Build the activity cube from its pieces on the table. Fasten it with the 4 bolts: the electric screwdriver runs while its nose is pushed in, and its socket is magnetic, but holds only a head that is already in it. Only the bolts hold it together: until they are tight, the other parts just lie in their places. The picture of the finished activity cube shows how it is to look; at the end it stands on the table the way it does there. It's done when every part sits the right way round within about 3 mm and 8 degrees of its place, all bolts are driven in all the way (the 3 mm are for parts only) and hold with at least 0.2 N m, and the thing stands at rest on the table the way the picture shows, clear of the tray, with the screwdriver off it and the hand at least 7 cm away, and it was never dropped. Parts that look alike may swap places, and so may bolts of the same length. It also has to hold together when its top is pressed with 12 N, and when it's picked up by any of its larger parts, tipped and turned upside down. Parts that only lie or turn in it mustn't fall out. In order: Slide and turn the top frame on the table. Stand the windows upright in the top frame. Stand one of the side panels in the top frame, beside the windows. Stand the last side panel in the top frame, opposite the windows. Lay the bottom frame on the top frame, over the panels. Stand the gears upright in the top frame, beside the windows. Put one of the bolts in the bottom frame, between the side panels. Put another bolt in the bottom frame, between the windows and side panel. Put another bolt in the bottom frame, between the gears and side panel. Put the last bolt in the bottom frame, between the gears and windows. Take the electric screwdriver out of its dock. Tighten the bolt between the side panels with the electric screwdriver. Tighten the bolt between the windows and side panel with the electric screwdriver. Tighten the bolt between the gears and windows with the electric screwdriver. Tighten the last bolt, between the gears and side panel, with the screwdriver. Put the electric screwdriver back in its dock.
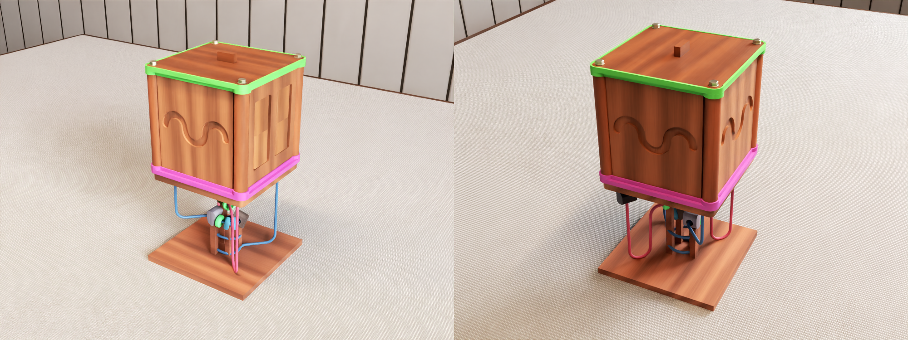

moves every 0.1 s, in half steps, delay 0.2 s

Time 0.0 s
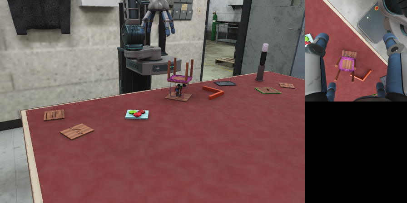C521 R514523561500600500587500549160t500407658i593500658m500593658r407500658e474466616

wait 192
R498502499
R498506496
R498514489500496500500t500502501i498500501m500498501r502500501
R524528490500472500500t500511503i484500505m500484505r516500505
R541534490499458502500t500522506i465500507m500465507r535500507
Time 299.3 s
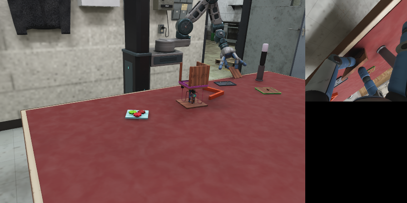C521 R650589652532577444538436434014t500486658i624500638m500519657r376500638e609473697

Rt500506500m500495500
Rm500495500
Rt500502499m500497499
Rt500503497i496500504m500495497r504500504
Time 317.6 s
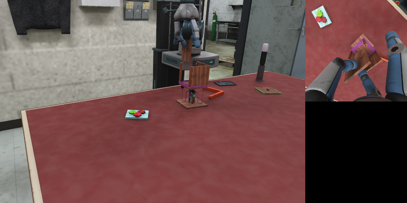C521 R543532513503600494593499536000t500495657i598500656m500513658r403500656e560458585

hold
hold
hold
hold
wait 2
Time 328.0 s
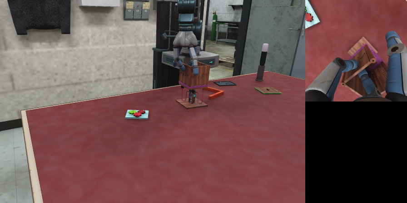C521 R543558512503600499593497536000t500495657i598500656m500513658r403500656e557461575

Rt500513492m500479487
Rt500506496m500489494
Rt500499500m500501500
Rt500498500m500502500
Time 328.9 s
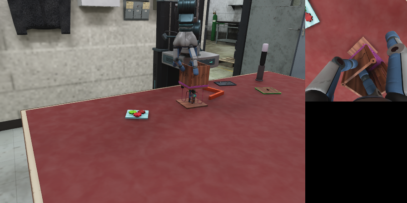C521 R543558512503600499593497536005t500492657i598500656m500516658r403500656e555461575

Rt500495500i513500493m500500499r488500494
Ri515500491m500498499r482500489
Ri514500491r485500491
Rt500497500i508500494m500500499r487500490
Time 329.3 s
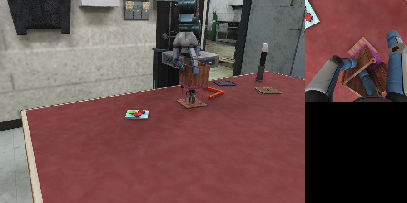C521 R543558512503600499593497536009t500489657i602500654m500517658r399500654e555461575

R503500502i506500495m500501500r490500492
R508500503i506500495
Ri506500495
Ri505500495r498500498
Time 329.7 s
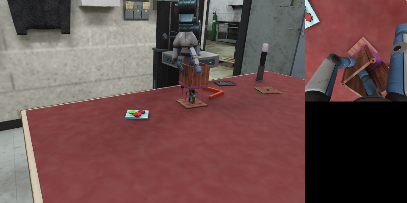C521 R544558512503600499593497536012t500484657i616500645m500516657r380500642e555461576

Ri504500496
hold
R502496501
R502490501
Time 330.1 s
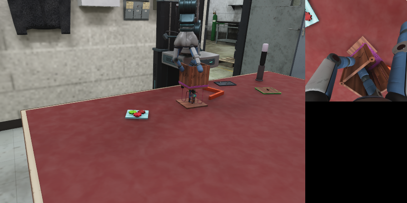C521 R544558512503600499593497536013t500484657i623500640m500516657r376500638e556461576

R500482500
R500476500
R500468500
R500460500
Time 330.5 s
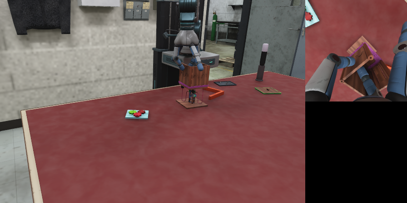C521 R545556512503600499593497536013t500484657i624500638m500516657r376500638e556461577

R500456500
R500454500
R500458500502500501500
R500466500
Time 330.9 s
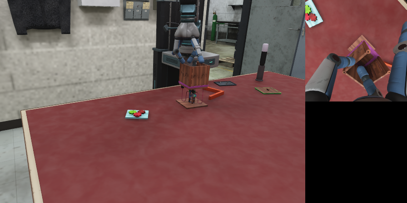C521 R545548512503600498593497536013t500484657i624500638m500516657r376500638e557460580

R500480500
hold
hold
R500500500
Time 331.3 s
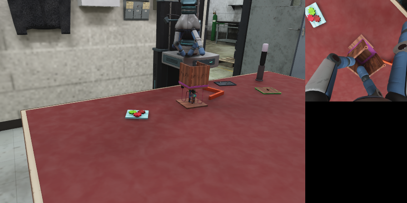C521 R545541512503600499593498536013t500484657i624500638m500516657r376500638e557459581

hold
Re485500504
hold
hold
hold
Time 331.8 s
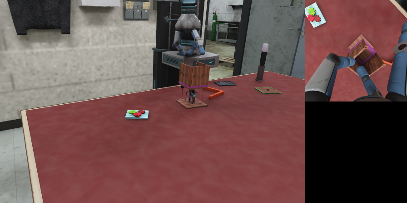C521 R545541512503600499593498536013t500484657i624500638m500516657r376500638e556459582

hold
hold
hold
hold
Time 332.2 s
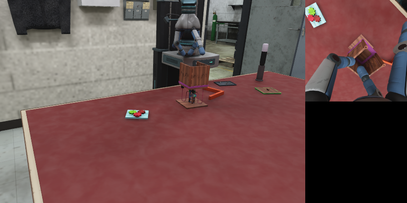C521 R545541512503600499593498536013t500484657i624500638m500516657r376500638e555459582

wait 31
Rt500495502i498500501m500505502r502500501
Rt500475507i491500507m500525507r509500508
Rt500453507i480500514m500553507r520500515
Rt500439500i475500516m500566499r526500516
Rt500449493i478500512m500554493r522500512
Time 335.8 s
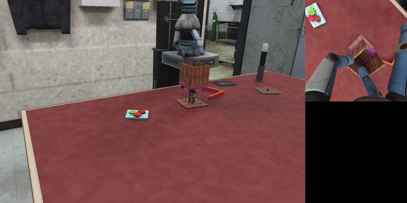C521 R545541512503600499593498536029t500475661i621500641m500523660r379500640e555459582

hold
Rt500488496
Ri498500501
hold
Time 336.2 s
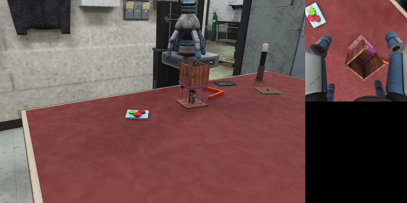C521 R545541512503600499593498536160t500410659i595500656m500589659r404500656e555459582

R502500501500498500500
R511498505500494500500
R523498509500488500500t500506500i493500500m500494500r507500500
R543498518499478502500t500512500i488500500m500488500r513500500
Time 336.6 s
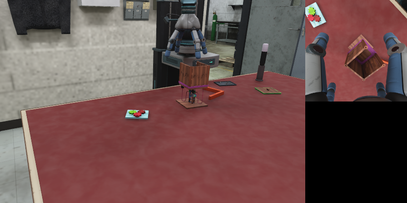C521 R545541513503600499593498536160t500407658i594500657m500593658r406500657e555459582

R562498527499470502500t500511500i488500500m500488500r512500500
R576500534499468502500t500510500i489500500m500489500r511500500
R582506536500468500500t500510500i489500500m500489500r512500500
R586510538500470500500t500510500i489500500m500489500r512500500
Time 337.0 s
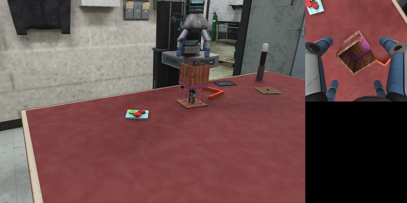C521 R555541517502600499585499552144t500419658i581500658m500581658r419500658e558458586

R587512539500472500500t500510500i489500500m500489500r511500500
R589512541500474500500t500510500i489500500m500490500r511500500
R587514539500476500500t500510500i489500500m500490500r511500500
R587518539500478500500t500510500i490500500m500490500r505500500
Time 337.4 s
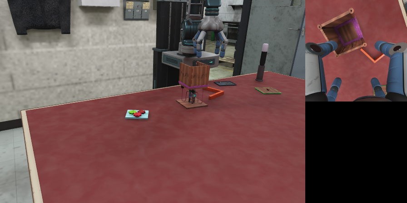C521 R574543525502600499572500570118t500432658i568500658m500569658r432500658e564457594

R587520539501478498500t500504500i496500500m500496500r505500500
R588520538501478498500t500503500i497500500m500496500r504500500
R588520538500478500500t500506499i490500499m500491499r511500499
R590522539500478500500t500514498i478500497m500479497r521500497
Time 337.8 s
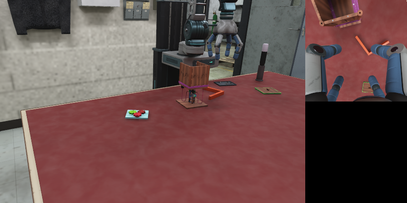C521 R593547533502600499559500581099t500441658i559500658m500560658r440500658e569457598

R590524542500478500500t500500499i501500500m500500499r499500500
R589526541500478500500t500495500m500506500
R589528541500478500500i511500501m500510501
R587530539500478500500
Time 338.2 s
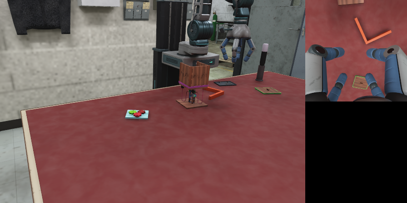C521 R610551540501600499547500588078t500450657i546500657m500547656r454500656e575457598

R586530538500478500500
R586530538501478498500
R584532537501478498500
R582534536500478500500
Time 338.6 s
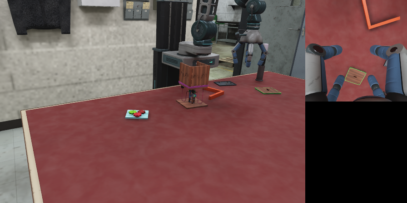C521 R632558550501600499530501596094t500443657i556500658m500556657r443500657e585457595

R582536536498478499500
R580538536498476499500
R576540534500476500500
R576546534500474500500
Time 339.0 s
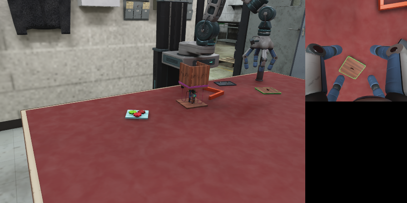C521 R650566557501600499513501599094t500443657i557500657m500556657r443500657e599459592

R575552533500472500500
R565552529500472497500
R554550524500472497500
R539538518500478500500
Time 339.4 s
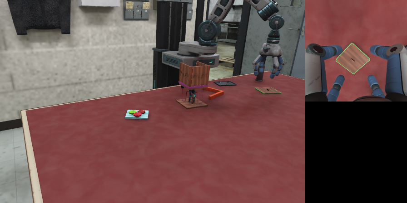C521 R664575564500600500496500600094t500443657i557500657m500557657r443500658e615464590

R524524512500486500500
R509512504
hold
R498500499
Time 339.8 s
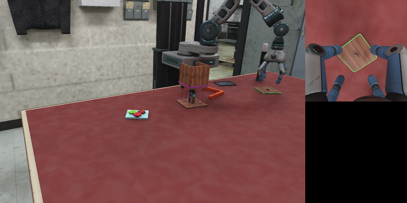C521 R673583568499600500480500598094t500443657i557500657m500557657r443500658e625469589

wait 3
R500500500
R500506500500502500500
R499514502500504500500
R499526502500510500500
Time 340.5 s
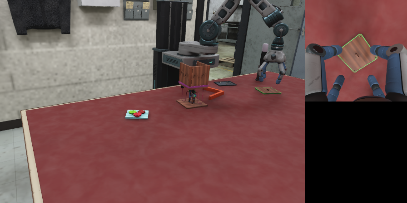C521 R673584568500600500479500598094t500443657i557500657m500557657r443500657e626469589

R499538502500516500500
R499544502500516500500
R499542502498512499500
R499532502498508499500
